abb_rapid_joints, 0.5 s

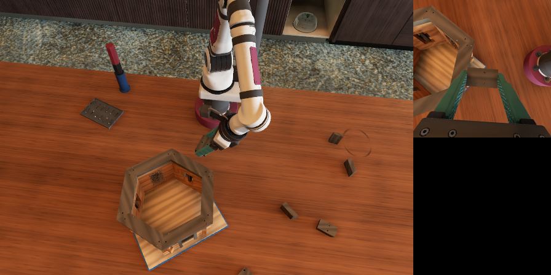R joints -18 13 113 -50 87 -68, 286 -9 220, -16 -47 -87, -95 32 0, 54. Camera 707 46 936, -53 -6 -85, -12 99 0
MoveAbsJ [-18.0,13.4,113.5,-50.1,87.3,-67.5], vmax, fine, tool0;
g_MoveTo 54.3;

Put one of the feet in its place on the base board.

MoveAbsJ [-4.0,6.8,124.3,-55.6,65.9,-82.8], vmax, fine, tool0;
g_MoveTo 45.0;
